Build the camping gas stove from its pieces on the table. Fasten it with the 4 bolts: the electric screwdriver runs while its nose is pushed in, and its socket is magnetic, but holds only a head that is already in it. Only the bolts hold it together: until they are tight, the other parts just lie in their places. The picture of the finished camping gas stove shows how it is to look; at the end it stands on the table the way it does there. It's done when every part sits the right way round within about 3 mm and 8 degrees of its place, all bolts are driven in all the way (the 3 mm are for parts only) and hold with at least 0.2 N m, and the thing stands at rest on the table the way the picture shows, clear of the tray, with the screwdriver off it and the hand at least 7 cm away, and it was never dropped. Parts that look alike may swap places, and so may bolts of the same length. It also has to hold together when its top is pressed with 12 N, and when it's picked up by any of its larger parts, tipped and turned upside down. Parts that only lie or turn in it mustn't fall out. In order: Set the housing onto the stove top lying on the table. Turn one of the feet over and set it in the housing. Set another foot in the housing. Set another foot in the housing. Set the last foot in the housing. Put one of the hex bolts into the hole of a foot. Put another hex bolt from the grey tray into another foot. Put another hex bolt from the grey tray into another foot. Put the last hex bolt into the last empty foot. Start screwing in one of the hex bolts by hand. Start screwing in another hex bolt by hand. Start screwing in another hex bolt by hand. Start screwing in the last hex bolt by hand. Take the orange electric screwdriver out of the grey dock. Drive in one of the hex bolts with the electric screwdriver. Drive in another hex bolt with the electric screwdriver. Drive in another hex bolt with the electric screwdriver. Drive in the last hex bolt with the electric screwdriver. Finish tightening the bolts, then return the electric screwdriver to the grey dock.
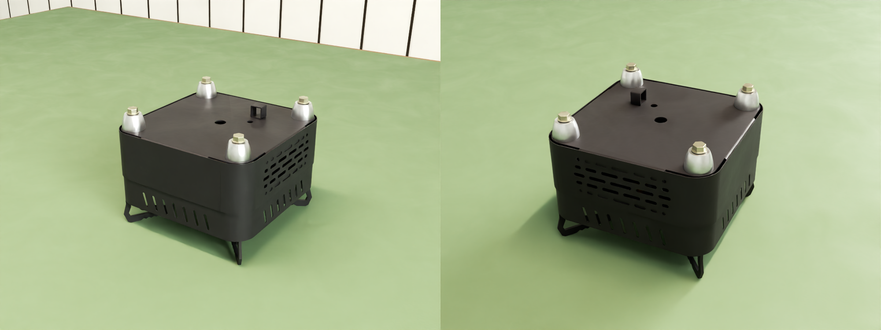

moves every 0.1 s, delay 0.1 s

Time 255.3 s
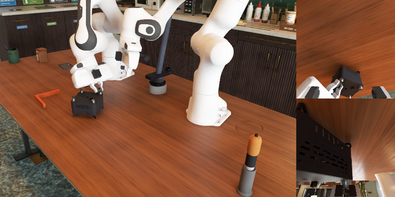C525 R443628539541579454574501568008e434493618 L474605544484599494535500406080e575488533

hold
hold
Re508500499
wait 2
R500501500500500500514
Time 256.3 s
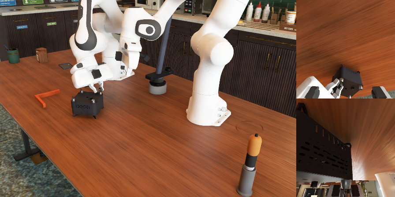C525 R443628539541578454574501567020e436493618 L474605544484599494535500406080e575488533

hold
hold
hold
hold
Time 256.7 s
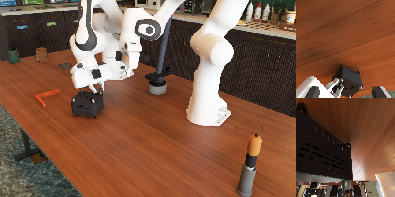C525 R443628539541579454574501568020e436493618 L474605544484599494535500406080e575488533

hold
hold
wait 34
R499497501
R496492503
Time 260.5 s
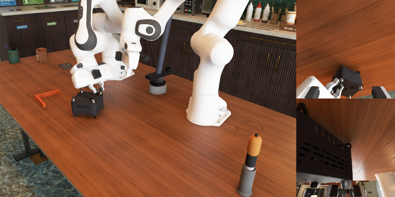C525 R443628539541578454574501568020e436493618 L474605544484599494535500406080e575488533

R489486507500500500494
R477482514501500500500
R465484519503500501500
R458491521505501503500
